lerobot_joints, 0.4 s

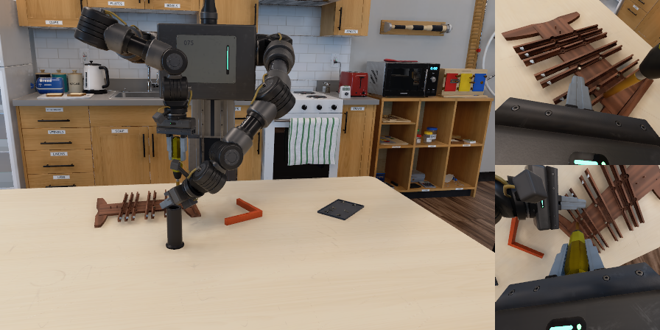R joints 99 7 -111 111 -68 1 25, 432 -56 177, 0 1 -100, -21 -98 -1, 29. L joints 72 0 -128 55 -8 47 -128, 483 -88 36, -41 -71 -57, -86 50 -1, 0. Torso joints 774. Base. Camera 1677 187 503, -96 -2 -27, -3 100 2
{"right_j1.pos": 99.1, "right_j2.pos": 6.9, "right_j3.pos": -111.2, "right_j4.pos": 111.0, "right_j5.pos": -68.0, "right_j6.pos": 1.4, "right_j7.pos": 24.6, "right_grip.pos": 26, "left_j1.pos": 71.7, "left_j2.pos": 0.5, "left_j3.pos": -127.5, "left_j4.pos": 55.0, "left_j5.pos": -8.0, "left_j6.pos": 47.4, "left_j7.pos": -128.2, "left_grip.pos": 0, "t1.pos": 773.9, "forward.pos": 0.0, "left.pos": 0.0, "turn_left.pos": 0.0}

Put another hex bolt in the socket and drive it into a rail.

{"right_j1.pos": 98.8, "right_j2.pos": 7.0, "right_j3.pos": -111.5, "right_j4.pos": 110.6, "right_j5.pos": -67.8, "right_j6.pos": 1.4, "right_j7.pos": 24.2, "right_grip.pos": 0, "left_j1.pos": 71.5, "left_j2.pos": 0.2, "left_j3.pos": -127.8, "left_j4.pos": 54.5, "left_j5.pos": -8.2, "left_j6.pos": 47.4, "left_j7.pos": -128.1, "left_grip.pos": 0, "t1.pos": 773.4, "forward.pos": -0.2, "left.pos": 0.0, "turn_left.pos": 0.0}
